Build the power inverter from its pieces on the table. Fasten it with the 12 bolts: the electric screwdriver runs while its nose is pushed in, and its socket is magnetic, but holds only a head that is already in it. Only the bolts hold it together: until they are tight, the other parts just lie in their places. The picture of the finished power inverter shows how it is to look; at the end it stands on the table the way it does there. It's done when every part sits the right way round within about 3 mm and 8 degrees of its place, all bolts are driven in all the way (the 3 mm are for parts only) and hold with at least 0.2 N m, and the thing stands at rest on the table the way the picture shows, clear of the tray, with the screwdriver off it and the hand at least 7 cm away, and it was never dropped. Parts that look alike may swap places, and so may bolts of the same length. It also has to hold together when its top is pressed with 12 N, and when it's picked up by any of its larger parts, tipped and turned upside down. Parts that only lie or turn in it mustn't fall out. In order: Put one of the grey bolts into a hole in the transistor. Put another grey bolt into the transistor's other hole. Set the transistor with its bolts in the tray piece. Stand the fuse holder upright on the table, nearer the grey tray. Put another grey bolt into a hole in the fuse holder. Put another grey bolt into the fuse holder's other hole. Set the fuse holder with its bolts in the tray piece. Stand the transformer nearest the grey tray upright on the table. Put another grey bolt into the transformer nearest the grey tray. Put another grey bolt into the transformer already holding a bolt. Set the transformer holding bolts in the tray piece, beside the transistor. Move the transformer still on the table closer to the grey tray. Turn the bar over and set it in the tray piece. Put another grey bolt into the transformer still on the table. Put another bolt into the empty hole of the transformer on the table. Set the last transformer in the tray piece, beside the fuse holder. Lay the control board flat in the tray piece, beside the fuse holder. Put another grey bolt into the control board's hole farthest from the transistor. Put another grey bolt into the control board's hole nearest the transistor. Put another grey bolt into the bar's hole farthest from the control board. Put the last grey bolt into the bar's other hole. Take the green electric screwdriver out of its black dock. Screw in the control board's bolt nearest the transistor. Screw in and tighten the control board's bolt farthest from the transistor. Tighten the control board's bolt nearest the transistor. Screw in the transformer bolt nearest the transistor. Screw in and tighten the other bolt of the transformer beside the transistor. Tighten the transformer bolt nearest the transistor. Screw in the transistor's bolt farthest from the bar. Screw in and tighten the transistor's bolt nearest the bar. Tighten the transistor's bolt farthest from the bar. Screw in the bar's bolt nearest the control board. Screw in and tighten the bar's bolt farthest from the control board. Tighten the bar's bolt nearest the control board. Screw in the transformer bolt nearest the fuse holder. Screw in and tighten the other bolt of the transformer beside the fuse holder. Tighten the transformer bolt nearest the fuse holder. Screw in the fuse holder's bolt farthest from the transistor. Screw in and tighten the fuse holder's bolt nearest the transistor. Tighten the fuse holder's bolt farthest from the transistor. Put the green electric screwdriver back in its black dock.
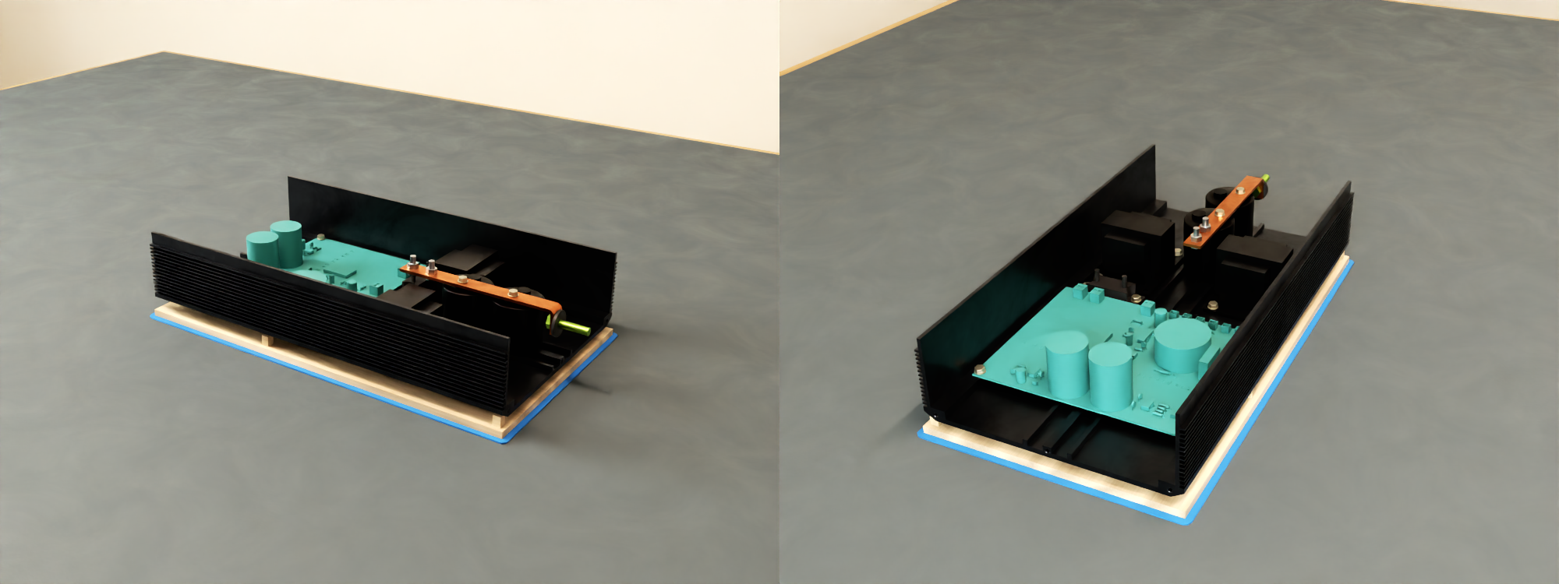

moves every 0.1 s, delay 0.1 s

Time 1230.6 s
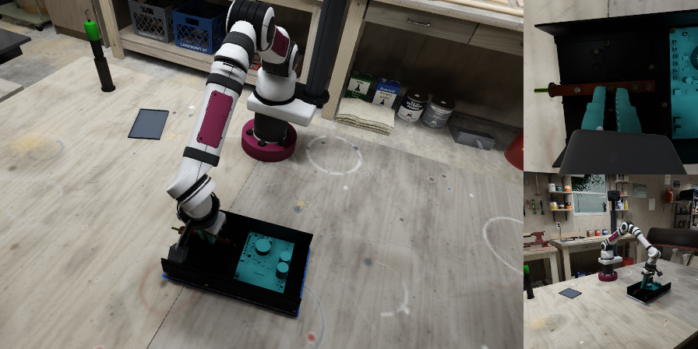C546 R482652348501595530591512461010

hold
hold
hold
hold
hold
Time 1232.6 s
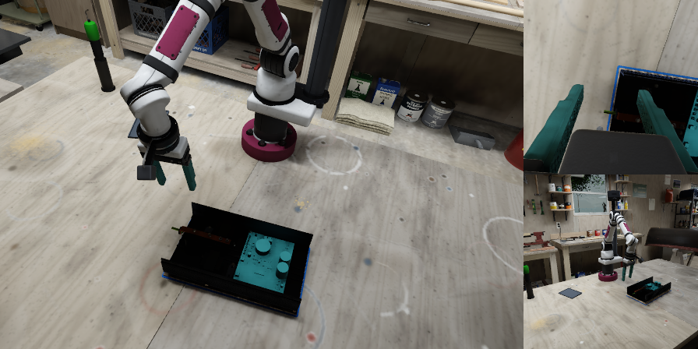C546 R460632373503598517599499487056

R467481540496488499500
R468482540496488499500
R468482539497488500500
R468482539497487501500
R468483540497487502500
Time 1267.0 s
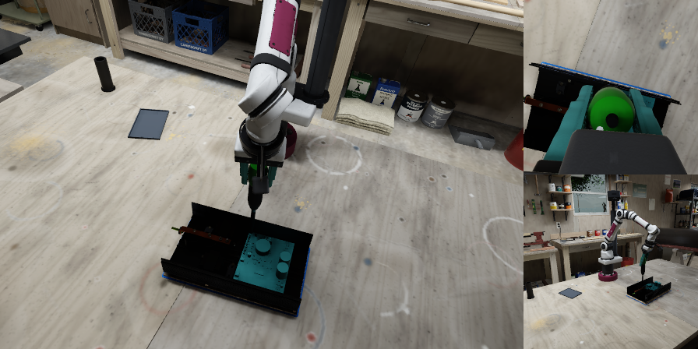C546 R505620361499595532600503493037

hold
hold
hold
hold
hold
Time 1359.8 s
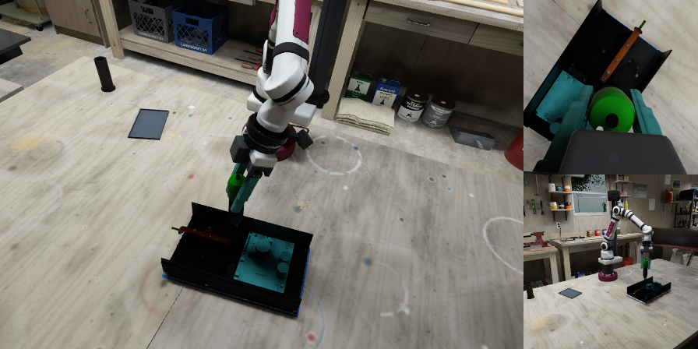C546 R495622349470595488472503596037

R499495501
R500487501
R500476500
R499467500
R497461503
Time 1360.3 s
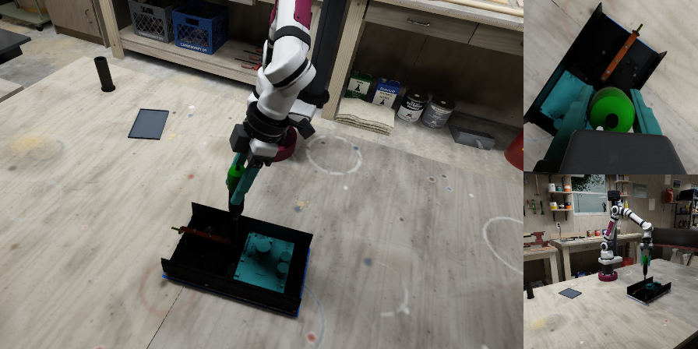C546 R495613349471595488472503596037

R492461507
R484467514
R478480519
R476498522
R480515520
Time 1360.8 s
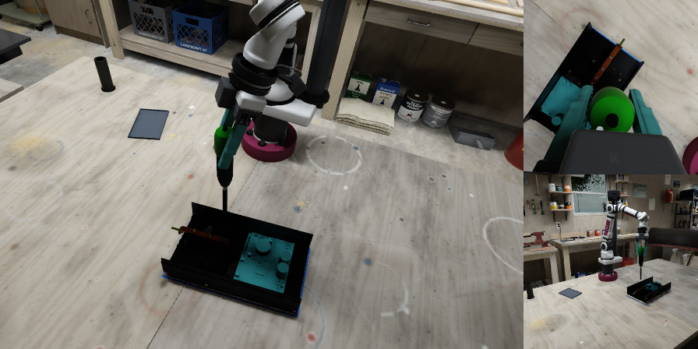C546 R486601357471595488472504596037

R487529514
R494534507
R499533503
R502527501
R503518500
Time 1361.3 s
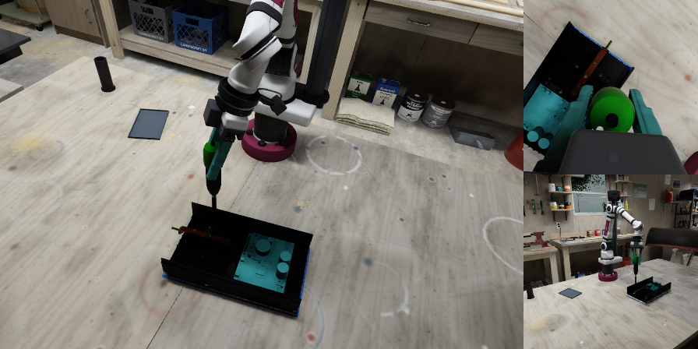C546 R483617361470595488472503596037

R502509500
R501503500
R501501500
hold
hold
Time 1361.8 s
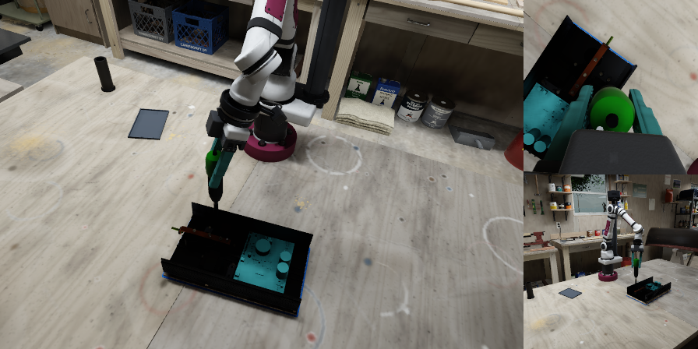C546 R484619360470595488472503596037

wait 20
R501500500
R501501500
hold
R500501500
R500501500
R500501500
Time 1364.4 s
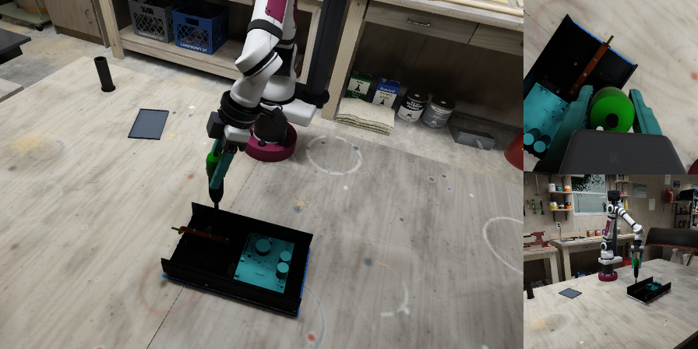C546 R484620360470595488472503596037

R500501500
R500501500
R500502500
hold
R500502500
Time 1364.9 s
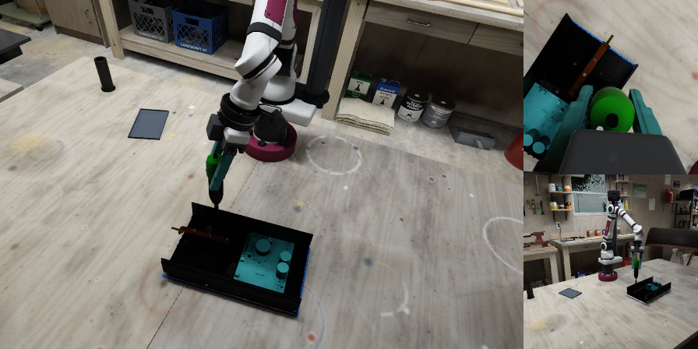C546 R484621360470595488472503596037

hold
R500502500
hold
hold
R500502500
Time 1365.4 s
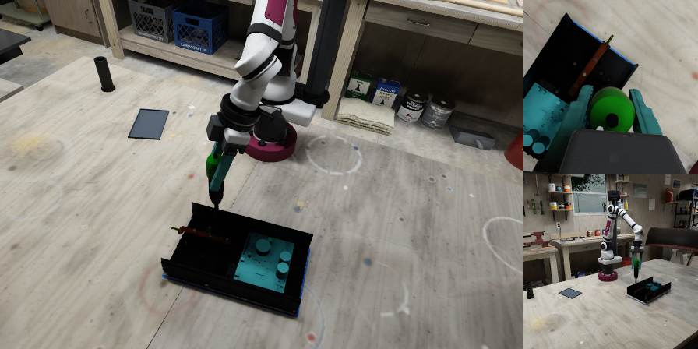C546 R484621360470595488472503596037

R500503500
R500504500
R500504500
R500504500
hold
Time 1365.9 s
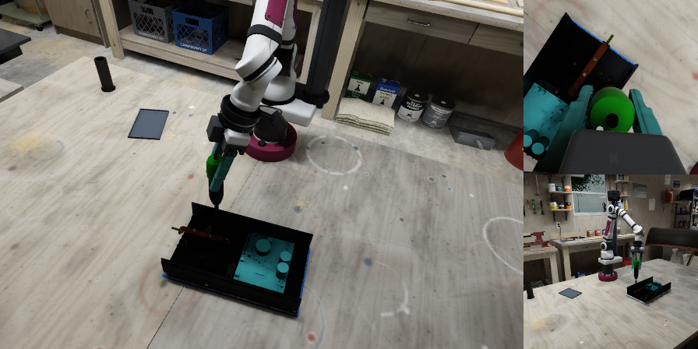C546 R484622360470595489472503596037

hold
hold
hold
hold
hold
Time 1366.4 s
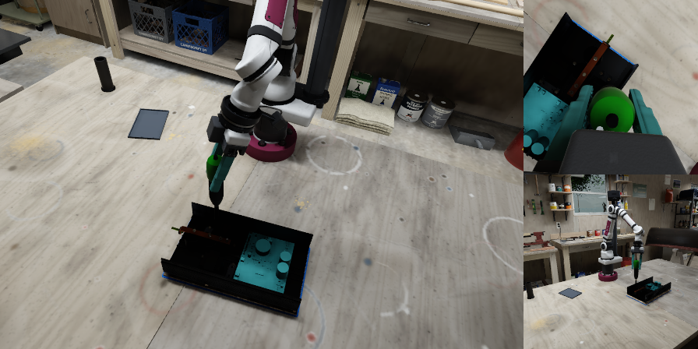C546 R484622360470595488472503596037

hold
hold
R500502500
hold
hold
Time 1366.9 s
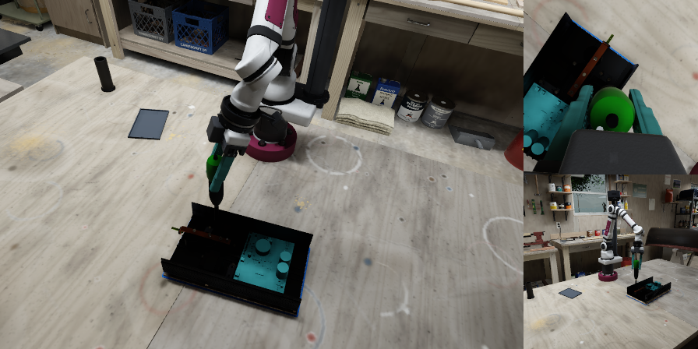C546 R484622360470595488472503596037

hold
hold
hold
hold
hold
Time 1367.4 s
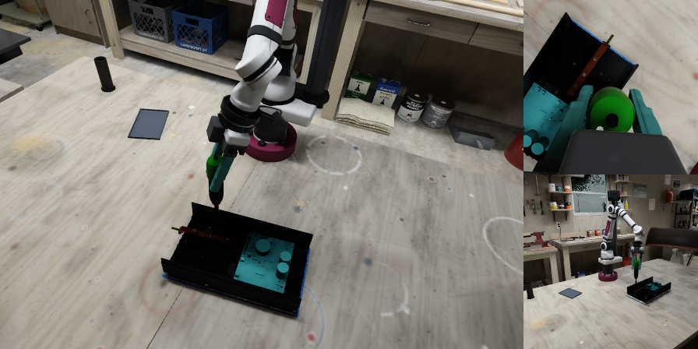C546 R484622360470595488472503596037

hold
hold
hold
hold
hold
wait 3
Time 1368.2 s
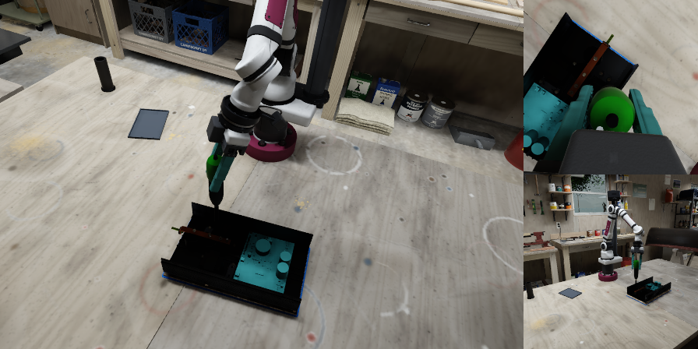C546 R484622360470595488472503596037

hold
hold
hold
hold
hold
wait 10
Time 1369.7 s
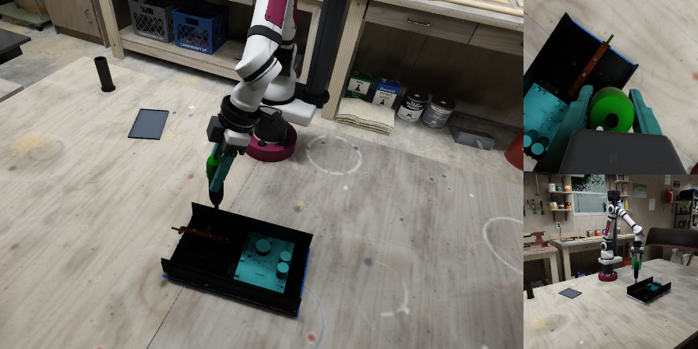C546 R484622360470595488472503596037

hold
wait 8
R500501500
R500498500
R500493500
R500486500
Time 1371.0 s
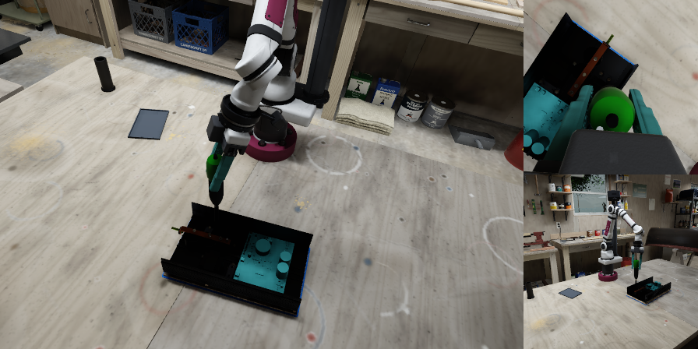C546 R484621360470595488472503596037

R501473500
R502465500
R506464500
R511471499
R518485499
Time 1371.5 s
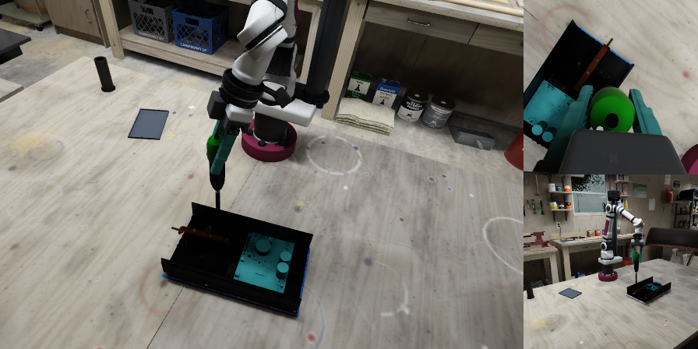C546 R486606360470595488472503596037

R520497498
R517506499
R512508500
R507504500
hold
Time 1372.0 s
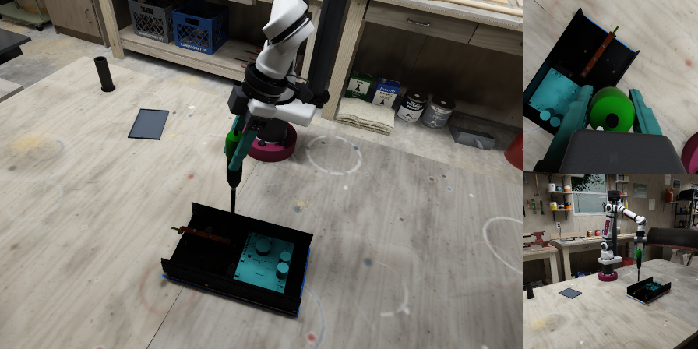C546 R494607360470595488472503596037

hold
hold
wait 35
R499499500
R494498500
R488499499
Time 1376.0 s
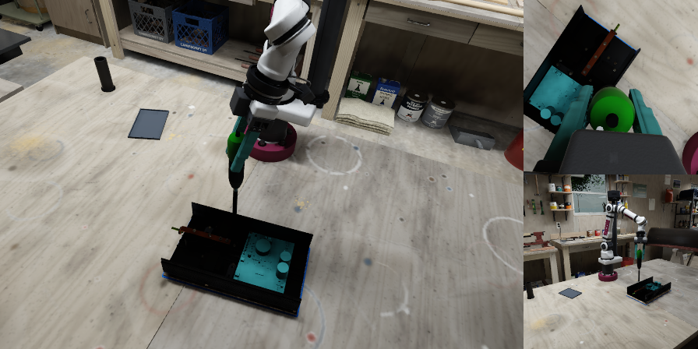C546 R493607360470595488472503596037

R479503498501501500500
R472509497
R472516496502500499500
R477521494504500499500
R485519492505500498500
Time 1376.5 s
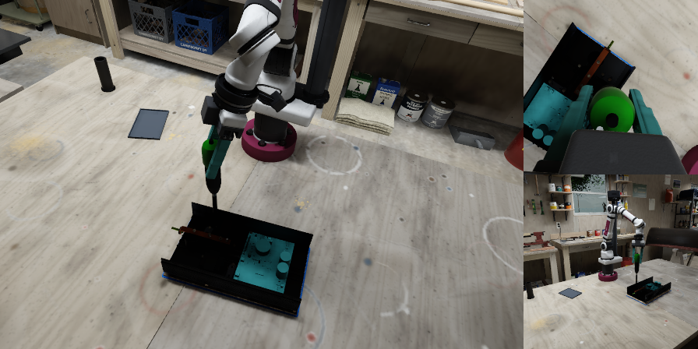C546 R480613358472596492473500596037

R492515491505500498500
R496511493504500499500
R498507496
R499504499
R500502500500500499500
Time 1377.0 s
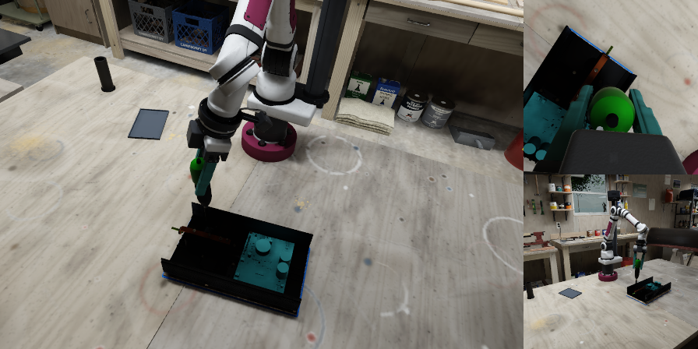C546 R478619355474597498473495596037

hold
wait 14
R500500500
R500501501
R500501501
R500501500
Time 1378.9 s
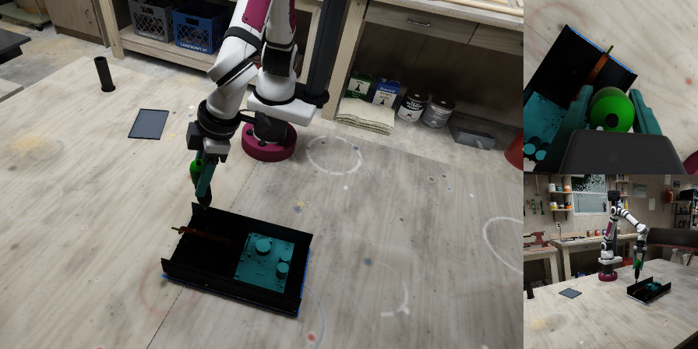C546 R478620355475597498473495596037

R500501500
R501501500
R501502500
R500503501
R500503501
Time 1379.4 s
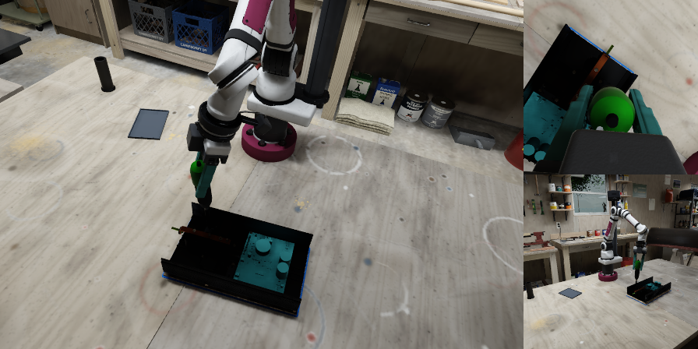C546 R478621355475597498473495596037

R501503502
R502503504498500501500
R503502506496499501500
R503501507496500502500
R503501506496500502500
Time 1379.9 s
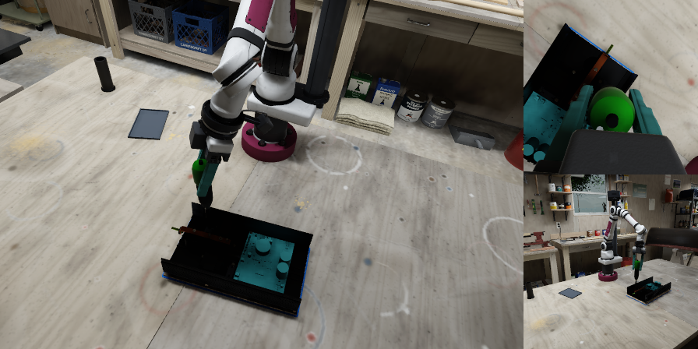C546 R479621357473596494472499596037

R503501506496500502500
R503501505497500501500
R502502503
hold
R500504501
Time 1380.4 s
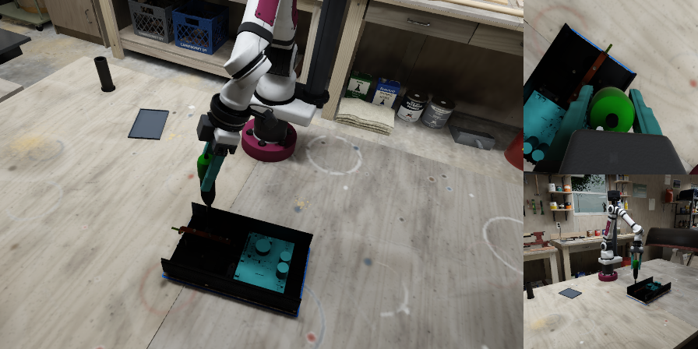C546 R480621359470595489472503596037

hold
R500503501500501500500
R501503501
hold
hold
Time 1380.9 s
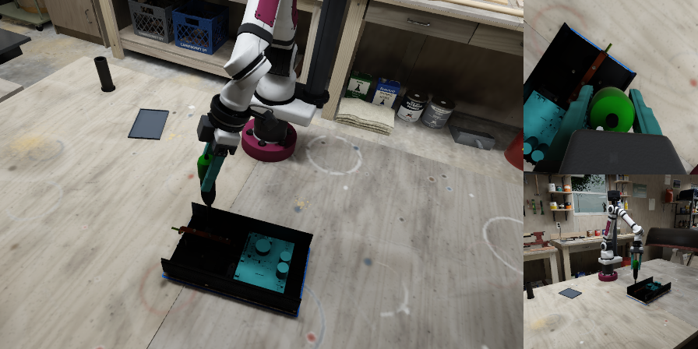C546 R480621359470595489473503596037

hold
hold
hold
hold
hold
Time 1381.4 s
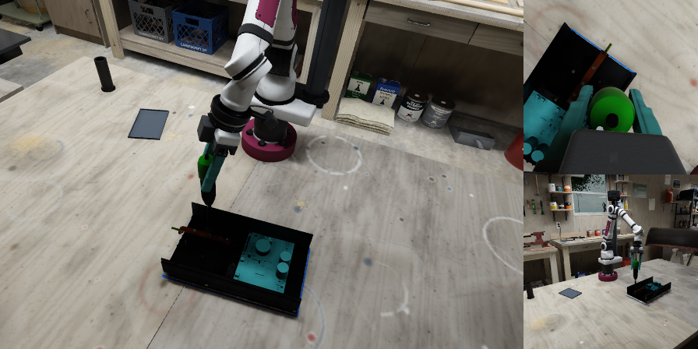C546 R480621359470595489473503596037

hold
hold
hold
hold
hold
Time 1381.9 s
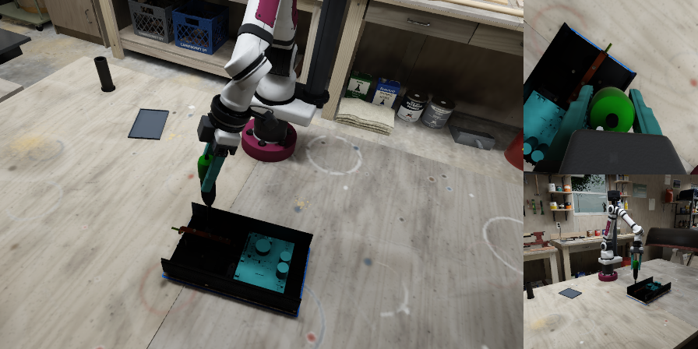C546 R480621359470595489473503596037

hold
hold
hold
hold
hold
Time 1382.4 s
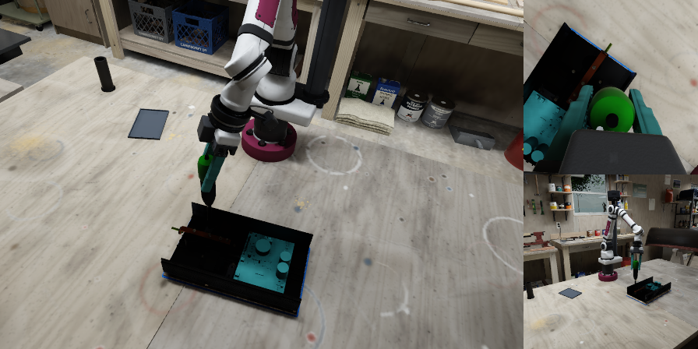C546 R480621360470595489473503596037

hold
hold
hold
hold
hold
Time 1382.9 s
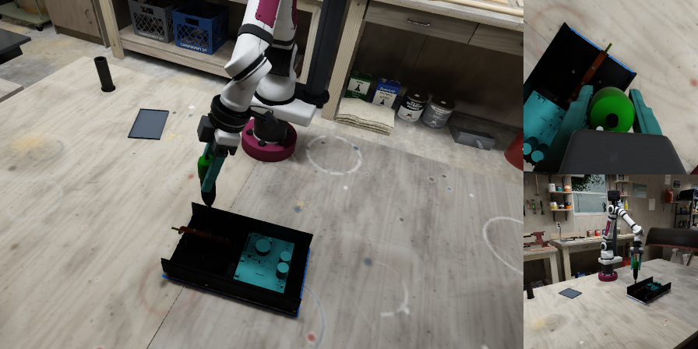C546 R480622360470595489473503596037

hold
hold
hold
hold
hold
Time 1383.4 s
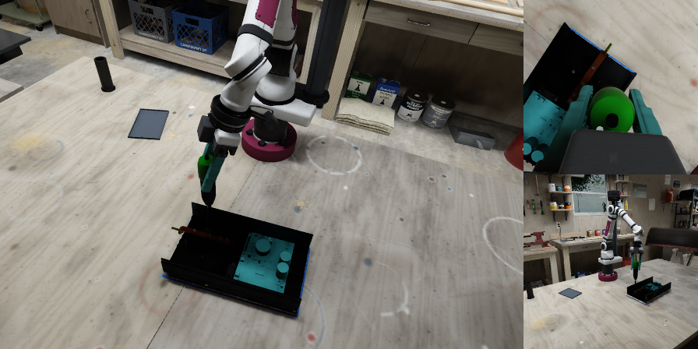C546 R480622360470595489473503596037

hold
hold
hold
hold
hold
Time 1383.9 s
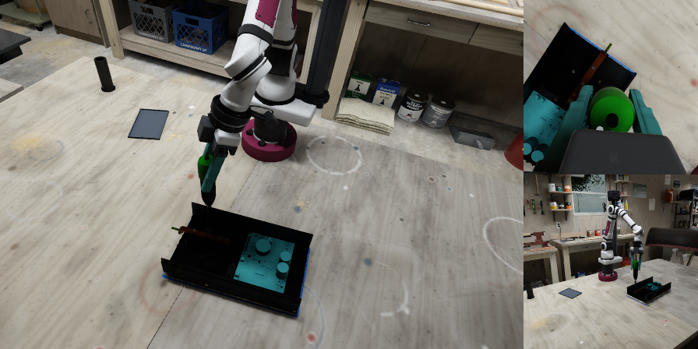C546 R480622360470595489473503596037

hold
hold
hold
hold
hold
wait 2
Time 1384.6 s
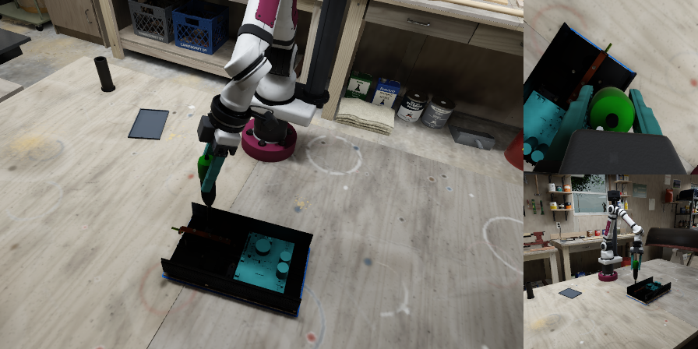C546 R480622360470595489473503596037

hold
hold
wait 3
R500500500
R500499501
R500499501
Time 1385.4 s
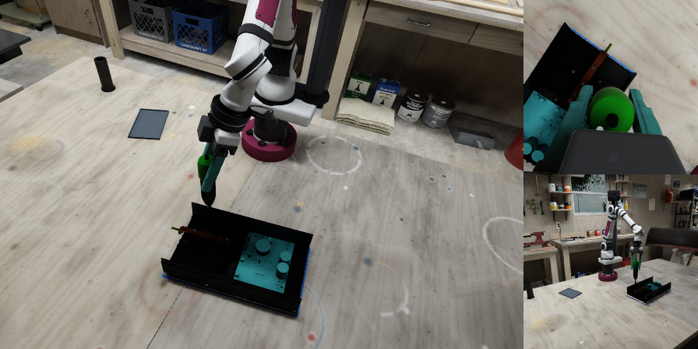C546 R480621360470595489473503596037

R500498500
R500498500
hold
hold
hold
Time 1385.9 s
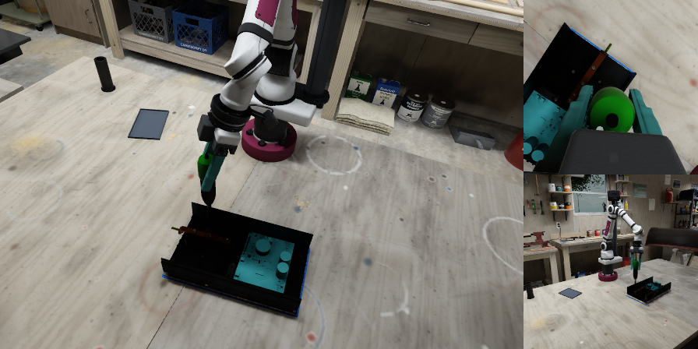C546 R480621360470595489473503596037

hold
hold
hold
hold
hold
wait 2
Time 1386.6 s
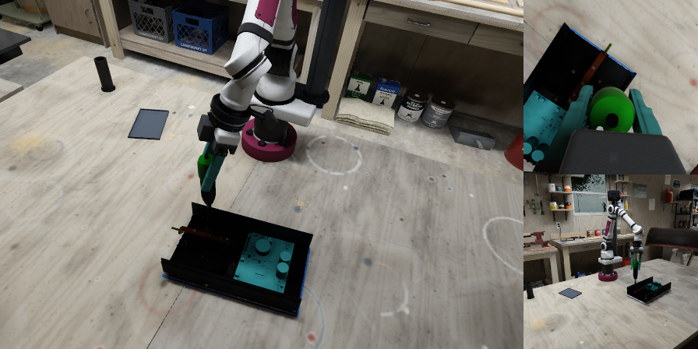C546 R480621360470595489473503596037

hold
hold
hold
hold
hold
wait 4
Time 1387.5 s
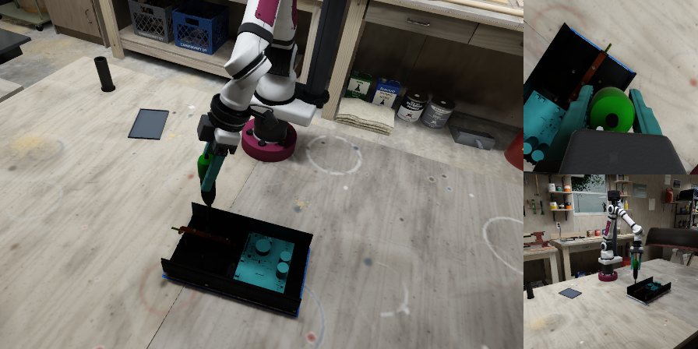C546 R480621360470595489473503596037

hold
hold
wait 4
R500498500
R500497500
R500494500
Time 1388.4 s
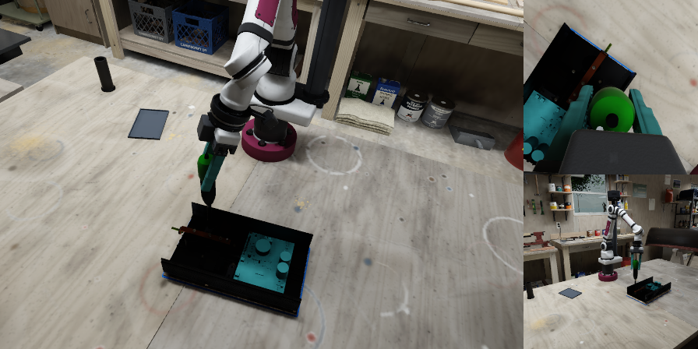C546 R480621360470595489473503596037

R500490500
R502484499
R506478498
R512475496
R518474493
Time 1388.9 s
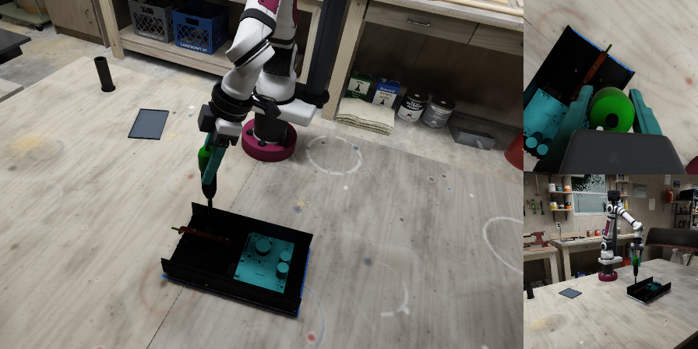C546 R481613359470595489473503596037

R521479492
R523487491
R519496493
R513502495
R507503498
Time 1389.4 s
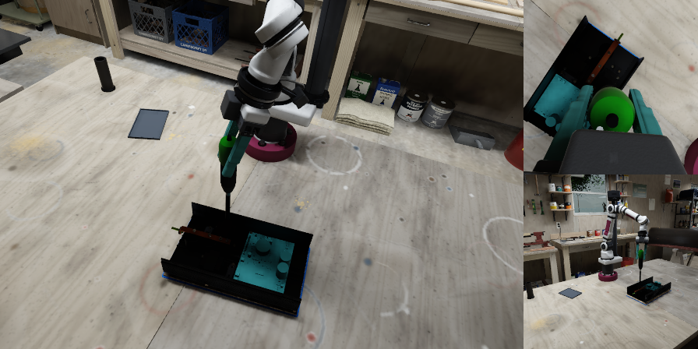C546 R492606355470595489473502596037

hold
hold
hold
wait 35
R499499500
R494498500
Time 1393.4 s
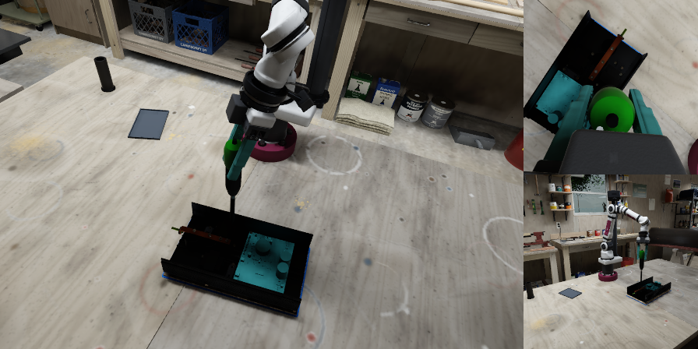C546 R493607355470595489473503596037

R487498500
R479503500
R472510500499500499500
R472517501499500498500
R475520503498500498500
